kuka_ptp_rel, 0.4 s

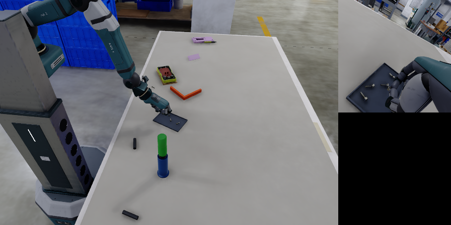R joints 95 61 102 -24 18, 31 -589 805, 17 -11 -98, -33 -94 5, 0, tips 18 38 106, 20 51 108, 6 45 63. Torso joints 710. Base. Camera -795 -724 1551, 74 10 -66, 13 -99 0

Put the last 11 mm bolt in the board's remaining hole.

PTP_REL {A1 -2.87, A2 -1.76, A3 2.91, A4 0.35, A5 -13.14}
GRIP(0.4)
SET_thumb({thumb_x -0.8, thumb_y -1.0, thumb_z 0.6})
SET_middle({middle_x 0.0, middle_y 0.0, middle_z 2.1})
